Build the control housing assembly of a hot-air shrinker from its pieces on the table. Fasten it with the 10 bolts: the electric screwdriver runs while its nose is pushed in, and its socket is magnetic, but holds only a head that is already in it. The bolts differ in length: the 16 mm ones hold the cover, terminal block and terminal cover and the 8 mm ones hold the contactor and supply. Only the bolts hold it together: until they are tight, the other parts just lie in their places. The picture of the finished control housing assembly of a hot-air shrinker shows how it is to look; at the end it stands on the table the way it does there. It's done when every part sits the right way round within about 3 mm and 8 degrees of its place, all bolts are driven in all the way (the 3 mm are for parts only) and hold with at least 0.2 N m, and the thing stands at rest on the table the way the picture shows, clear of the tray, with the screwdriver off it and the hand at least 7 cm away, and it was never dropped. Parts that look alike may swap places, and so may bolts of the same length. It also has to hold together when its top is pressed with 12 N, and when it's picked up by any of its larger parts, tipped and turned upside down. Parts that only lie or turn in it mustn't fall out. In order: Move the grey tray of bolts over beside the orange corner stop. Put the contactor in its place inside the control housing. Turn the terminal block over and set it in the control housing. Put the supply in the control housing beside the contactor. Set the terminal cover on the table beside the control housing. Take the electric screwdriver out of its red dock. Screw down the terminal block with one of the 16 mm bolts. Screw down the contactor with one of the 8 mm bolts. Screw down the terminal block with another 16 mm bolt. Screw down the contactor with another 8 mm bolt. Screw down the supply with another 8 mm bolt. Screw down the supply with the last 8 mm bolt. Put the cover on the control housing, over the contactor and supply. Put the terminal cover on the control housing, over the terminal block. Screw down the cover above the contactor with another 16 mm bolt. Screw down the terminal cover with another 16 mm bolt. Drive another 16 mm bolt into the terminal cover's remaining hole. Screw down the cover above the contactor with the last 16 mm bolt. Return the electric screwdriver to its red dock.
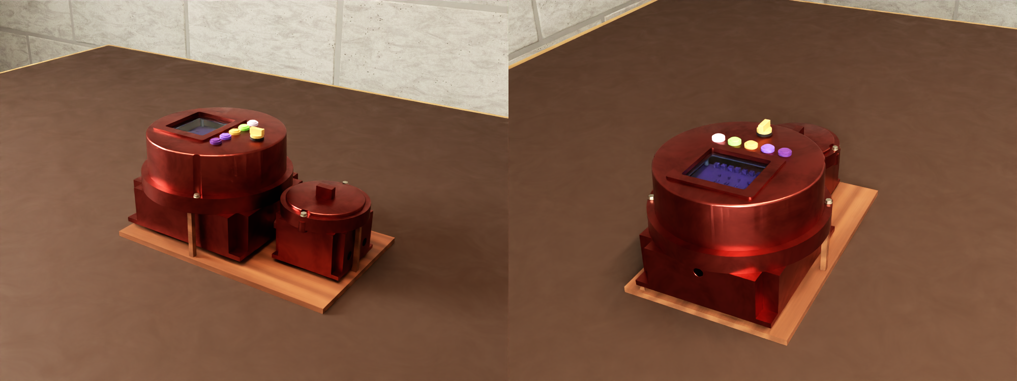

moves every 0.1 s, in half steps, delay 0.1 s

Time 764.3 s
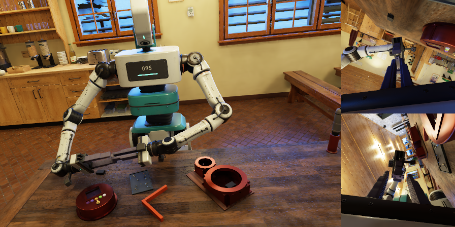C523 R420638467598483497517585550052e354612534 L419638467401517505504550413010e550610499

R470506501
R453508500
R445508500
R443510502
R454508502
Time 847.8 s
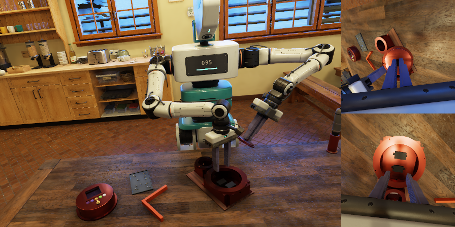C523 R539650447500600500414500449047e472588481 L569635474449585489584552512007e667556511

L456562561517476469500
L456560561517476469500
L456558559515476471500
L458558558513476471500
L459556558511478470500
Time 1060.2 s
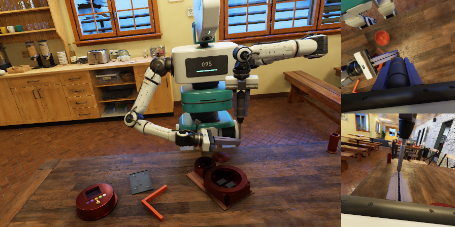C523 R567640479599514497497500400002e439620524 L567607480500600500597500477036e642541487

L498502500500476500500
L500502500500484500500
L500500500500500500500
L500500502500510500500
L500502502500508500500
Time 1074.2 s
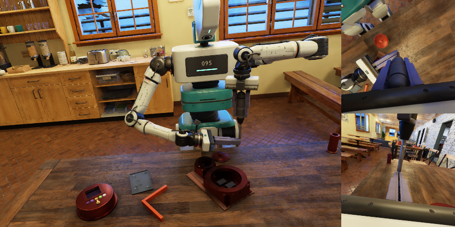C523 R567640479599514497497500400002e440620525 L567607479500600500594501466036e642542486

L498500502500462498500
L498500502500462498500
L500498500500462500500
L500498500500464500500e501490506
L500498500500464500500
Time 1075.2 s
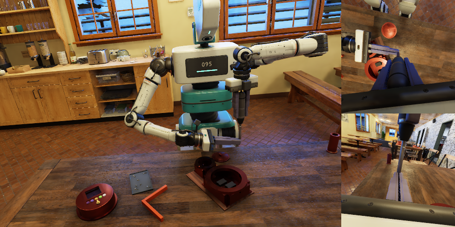C523 R567639479599513497497500400001e439621524 L567607479500600500593500538036e642539487

L498498500500462500500
L500498500500462500500e498488500
L500498500500470500500
L500500500500498500500
L500500500500526500500
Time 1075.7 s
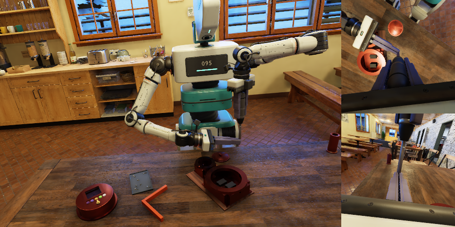C523 R567640479599513497497500400002e440620525 L567607480500600500577500563036e642537487

L500498500498538500500
L500498502498538500500
L500498502500538500500
L500500500500534500500
L500500500500520500500
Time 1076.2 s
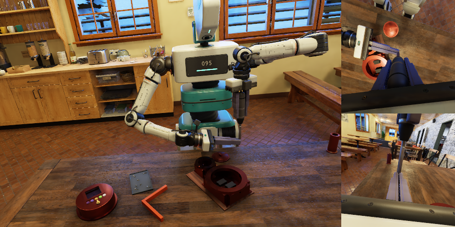C523 R567640479599513497497500400001e440620525 L567608480500600500594500534036e642539487

hold
hold
hold
hold
hold
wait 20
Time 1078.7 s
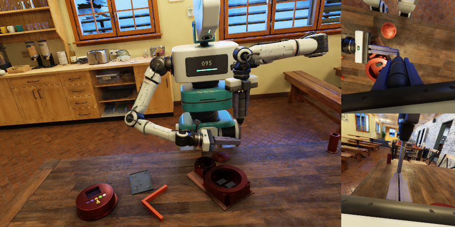C523 R567640479599514497497500400001e440620525 L567608480500600500596500529036e642539487

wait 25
R500500500500500500514
R500500500500500500508
hold
hold
hold
R494500501
R488500502 L500498500
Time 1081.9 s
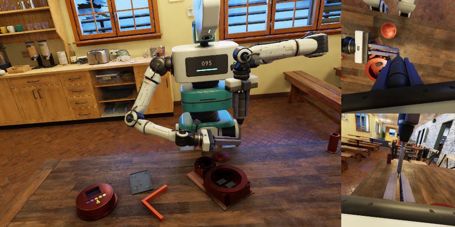C523 R567640479599513497497500400010e439620525 L567608480500600500596500529036e642540487

R482500501
R478500500
R480500502
R486500502
R492500499 L500496500
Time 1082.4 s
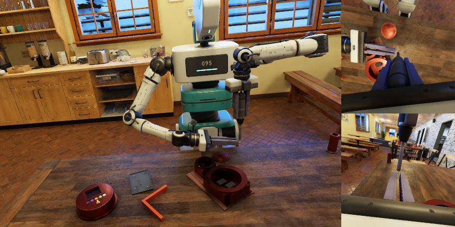C523 R562639480599514497497500400008e436619527 L567608480500600500596500529036e642540487

hold
hold
hold
hold
hold
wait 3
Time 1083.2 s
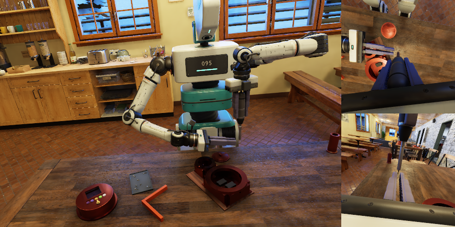C523 R562639479599514497497500400008e436619527 L567608480500600500596500529036e642540487

hold
hold
hold
hold
hold
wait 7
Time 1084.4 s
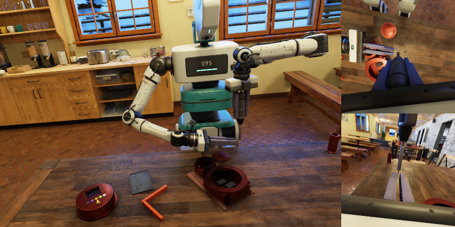C523 R562639479599514497497500400008e436619527 L567608480500600500596500529036e642540487

hold
hold
hold
hold
hold
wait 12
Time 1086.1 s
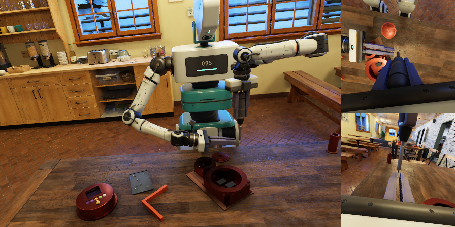C523 R562639479599514497497500400008e436619527 L567608480500600500596500529036e642540487

hold
hold
hold
hold
hold
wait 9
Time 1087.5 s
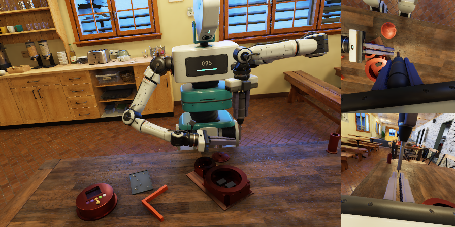C523 R562639479599514497497500400008e436619527 L567608480500600500596500529036e642540487

hold
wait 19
R494502499506502501500 L498494500
R484506499513502506500 L496490501
R467510496526506512500 L486492499
R450516495540510517500 L471496495e471488487
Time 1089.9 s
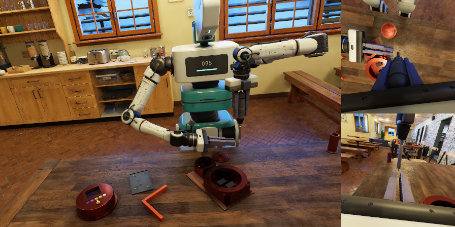C523 R559640479599517496495507400008e432615526 L566607480500600500596500529036e641539486

R438520493549512522500 L450506493
R430520494555514525500 L429518490
R428520494557518524500 L419528488
R426520493557522526500 L417532488
R423520491556526527500 L414532487
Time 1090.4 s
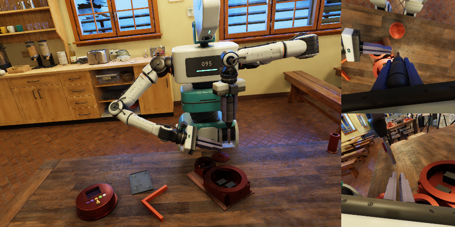C523 R541646477592539496475550417008e418597521 L549612477500600500596500529036e622540477

R423520491556530527500 L412534485e413512477
R423522491554532527500 L425538489
R422522494551534525500 L442544492
R422520494549538526500 L464552494
R424520493548540528500e484456503 L483556497500500500500
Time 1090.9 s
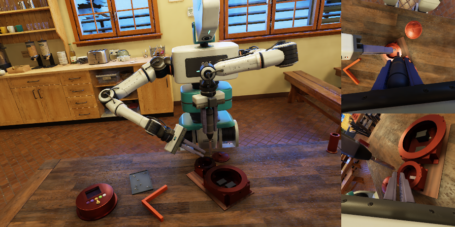C523 R517652475576565496438571468008e411583522 L529625474500600500596500529036e603546472

R426520493545540527500 L496548499
R426520493541542525500 L498536500
R424520493539546526500 L500520500
R422518494537548528500 L500508500
R422518494535550528500 L500502500
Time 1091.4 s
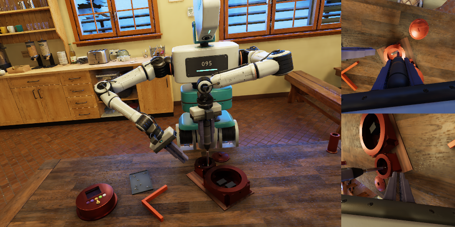C523 R496657473556583497420555525008e408575524 L528634474500600500596500529036e601550471

R421518492532554529500
R421518492529554527500
R421518492527556528500
R419516490523558528500
R419516492519558529500
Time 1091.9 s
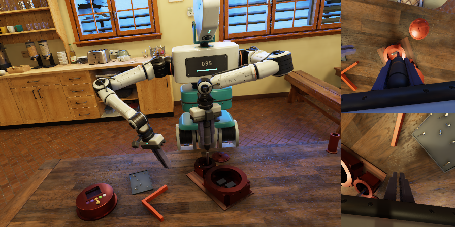C523 R476662471534594498434525571008e407572525 L528634474500600500596500529036e601551471

R421516492515558528500
R424514493511558527500e499490496
R428514493508554525500
R432514494508550525500
R447512497505540519500
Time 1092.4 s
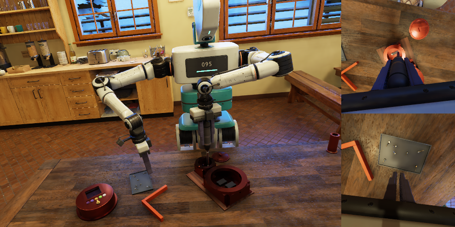C523 R455666468509600499477503597008e407571525 L528634474500600500596500529036e601551471

R465508498502526514500
R481502497501514508500
R494500499
hold
hold
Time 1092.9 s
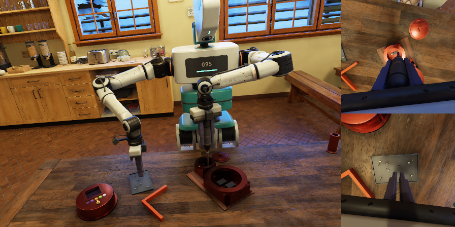C523 R448667468500600500495500600008e407571524 L528634474500600500596500529036e601551471

hold
hold
hold
hold
hold
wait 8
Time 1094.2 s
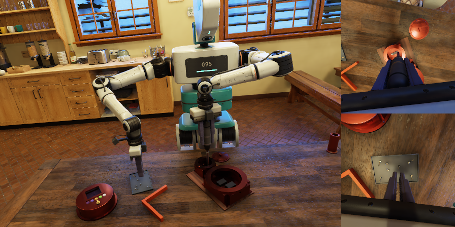C523 R448667468500600500494500600008e407571524 L528634474500600500596500529036e601551471

hold
hold
hold
hold
hold
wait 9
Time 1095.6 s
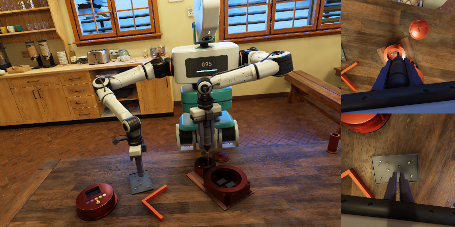C523 R448667468500600500494500600008e407571524 L528634474500600500596500529036e601551471

hold
hold
hold
hold
hold
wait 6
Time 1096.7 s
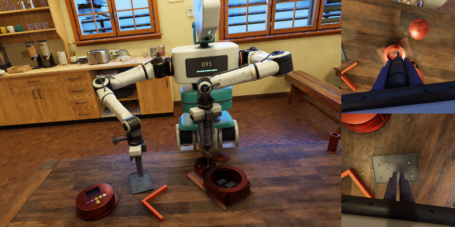C523 R448667468500600500494500600008e407571524 L528634474500600500596500529036e601551471

hold
hold
hold
hold
hold
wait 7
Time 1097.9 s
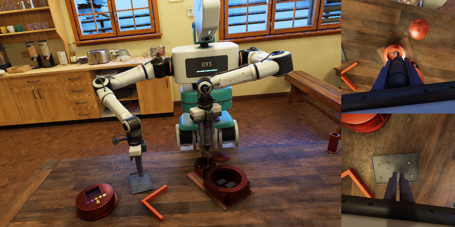C523 R448667468500600500494500600008e407571524 L528634474500600500596500529036e601551471

hold
hold
hold
hold
hold
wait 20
